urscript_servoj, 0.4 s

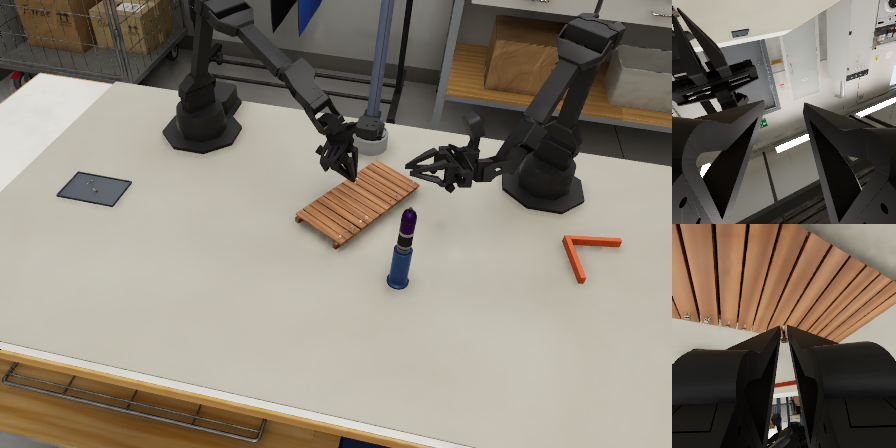R joints 62 19 95 18 44 146, 262 0 90, -1 45 -89, -100 9 5, 6. L joints 35 0 141 138 59 10, 333 134 196, 34 -94 1, 91 33 26, 36. Camera 1261 138 887, -72 -12 -69, -21 98 4
servoj([1.0772, 0.3314, 1.6519, 0.3223, 0.7668, 2.5567]) # right
rq_move(232) # right
servoj([0.6171, 0.0055, 2.4550, 2.4152, 1.0326, 0.1704]) # left
rq_move(118) # left

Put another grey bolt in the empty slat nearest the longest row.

servoj([1.1591, 0.4806, 1.5148, 0.3933, 0.6253, 2.4908]) # right
rq_move(249) # right
